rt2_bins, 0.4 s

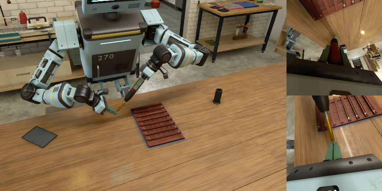R 393 -90 825, 6 71 -70, 100 -8 1, 2. L 404 33 965, -6 -62 -78, 83 -47 31, 30. Base. Camera 1350 -306 1604, -76 30 -57, 36 93 1

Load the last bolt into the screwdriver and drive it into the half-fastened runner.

0 128 127 128 128 128 128 255 128 127 128 132 152 160 254 128 128 128
